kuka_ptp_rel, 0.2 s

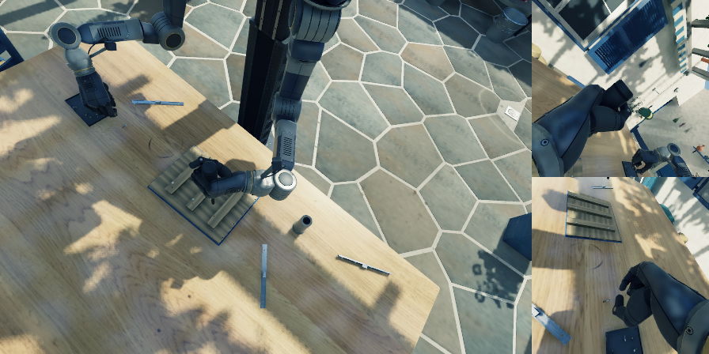R joints 25 21 -10 81 38 -98 -63, 448 -212 99, -20 3 -98, 52 85 -8, 1, tips 17 35 106, 19 59 107, 7 43 74, -10 40 66, -21 38 59. L joints 42 9 -8 86 99 -81 0, 477 199 309, 8 -99 7, -99 -9 -13, 0, tips 36 -63 103, 20 -36 70, 5 -34 70, -9 -30 66, -22 -29 64. Torso joints 659. Base. Camera 665 458 907, -42 -15 -89, -63 76 17

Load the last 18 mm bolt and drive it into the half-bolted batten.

R: PTP_REL {A1 -0.05, A2 4.74, A3 -1.71, A4 -10.20, A5 3.06, A6 -2.83, A7 -12.94}
R: GRIP(1.1)
